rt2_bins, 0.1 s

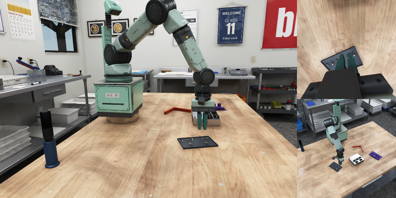R 446 -205 55, 1 -5 -100, 100 7 0, 12. Camera 391 -1065 372, -21 95 -22, 98 21 -2

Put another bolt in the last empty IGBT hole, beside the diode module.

0 128 127 125 131 129 136 222
